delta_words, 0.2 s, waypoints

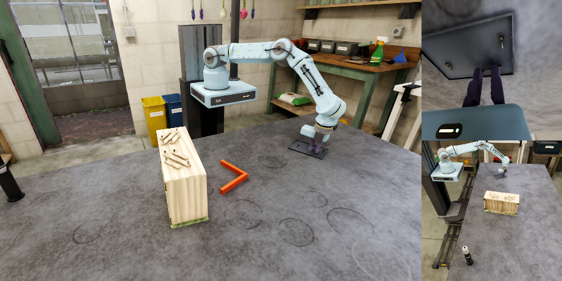R 436 497 816, -6 100 5, 76 8 -64, 16. Base. Camera 521, -1 48 88, 100 2 0

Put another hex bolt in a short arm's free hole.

R down 6 tipaway 0 close 6
